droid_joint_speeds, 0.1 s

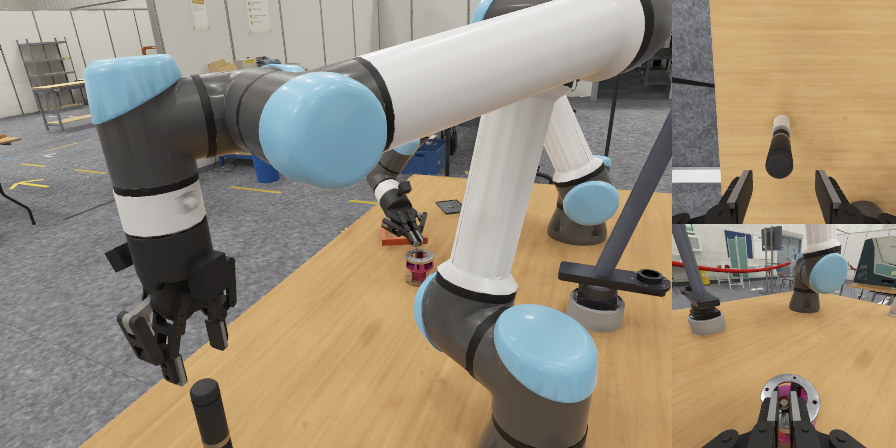R joints 8 27 107 78 43 24, 408 -56 98, -66 65 -38, 69 72 4, 8. L joints -57 -14 112 98 90 -57, 386 667 283, 1 0 -100, 0 -100 0, 56. Camera 34 938 586, 48 -79 -38, -87 -49 -8

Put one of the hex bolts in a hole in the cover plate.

[0.01, 0.01, 0.00, 0.02, -0.01, 0.01, 0.93, 0.00, 0.00, 0.00, 0.00, 0.00, 0.00, 0.35]
